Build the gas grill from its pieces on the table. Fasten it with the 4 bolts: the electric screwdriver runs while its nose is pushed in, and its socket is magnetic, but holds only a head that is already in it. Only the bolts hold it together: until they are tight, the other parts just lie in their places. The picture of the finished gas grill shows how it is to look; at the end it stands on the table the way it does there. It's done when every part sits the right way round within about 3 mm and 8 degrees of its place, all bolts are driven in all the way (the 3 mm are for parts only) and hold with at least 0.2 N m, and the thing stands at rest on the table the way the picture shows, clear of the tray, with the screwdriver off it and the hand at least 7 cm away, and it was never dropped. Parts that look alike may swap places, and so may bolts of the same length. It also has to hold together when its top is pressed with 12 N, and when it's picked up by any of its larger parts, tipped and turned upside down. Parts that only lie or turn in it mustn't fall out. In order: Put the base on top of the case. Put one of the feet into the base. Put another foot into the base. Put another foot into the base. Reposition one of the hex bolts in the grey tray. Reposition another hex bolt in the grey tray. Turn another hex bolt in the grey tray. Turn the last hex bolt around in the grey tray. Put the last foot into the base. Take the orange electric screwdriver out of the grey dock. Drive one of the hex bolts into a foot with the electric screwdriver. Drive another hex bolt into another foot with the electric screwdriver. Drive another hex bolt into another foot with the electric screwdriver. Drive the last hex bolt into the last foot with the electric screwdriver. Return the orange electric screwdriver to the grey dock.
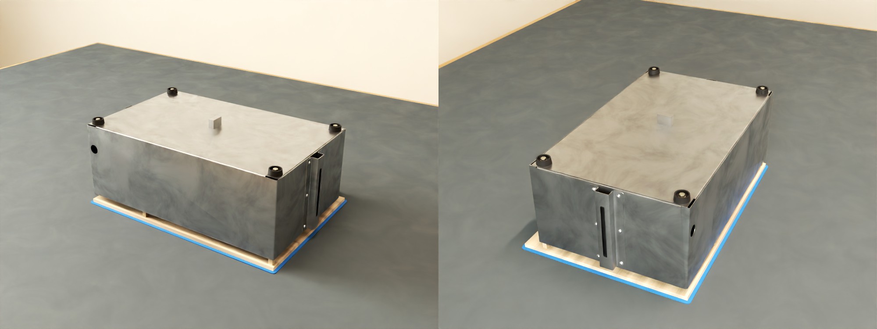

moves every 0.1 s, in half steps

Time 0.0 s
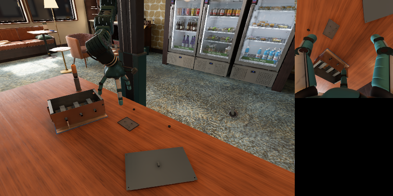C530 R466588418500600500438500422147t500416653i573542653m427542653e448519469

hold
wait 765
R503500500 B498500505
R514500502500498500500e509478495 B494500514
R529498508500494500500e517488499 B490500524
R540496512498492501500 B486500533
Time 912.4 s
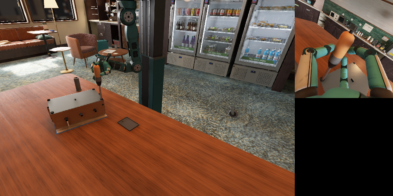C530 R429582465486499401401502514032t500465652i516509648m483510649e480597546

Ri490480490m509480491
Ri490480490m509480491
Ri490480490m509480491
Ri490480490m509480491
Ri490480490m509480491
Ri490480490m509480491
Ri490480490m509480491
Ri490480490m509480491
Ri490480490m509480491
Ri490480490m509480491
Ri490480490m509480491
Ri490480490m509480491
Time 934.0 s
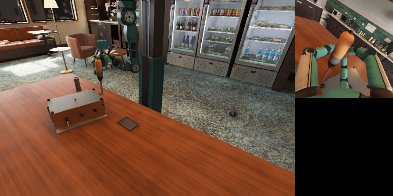C530 R435573459489506401401498511031t500465652i515509648m483510649e476597546

R565524443520492515500i490481490m509480491
R566532442522492515500i490481490m508480491
R565540443522492515500i490481490m508480491
R562546446522490518500i490481490m508480491
R562552446522490518500i490481490m509480491
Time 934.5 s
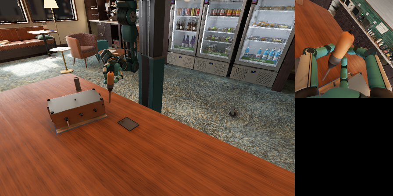C530 R453584443493525403402481502031t500465652i515509648m483510649e472597547

R563554447524492517500i490481490m509480491
R564554452525492519500i490481490m509480491
R565554456523492520500i490481490m508480491
R565554456522492518500i490481490m508480491
R565554456522494518500i490481490m508480491
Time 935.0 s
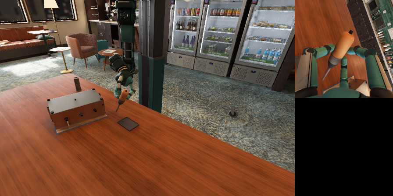C530 R470600430493544410407464489031t500465652i515509648m483510649e467598538

R565554453523496520500i490481490m508480491
R567552452525496521500i490481490m508480491
R566550455525494521500i490481490m508480491
R559550461523494520500i490481490m508480491
R546548471518496516500i490481490m508480491
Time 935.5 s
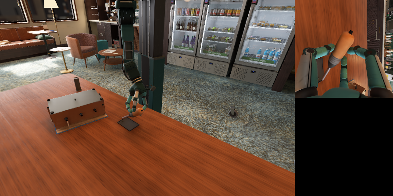C530 R488615418486560422417450477031t500465652i515509648m483510649e471595520

R529542485513498510500i490481490m508480491
R510532497i490481490m508480491
R500526503i490481490m508480491
R497524505500498500500i490481490m508480491
R495516504i490481491m508480492
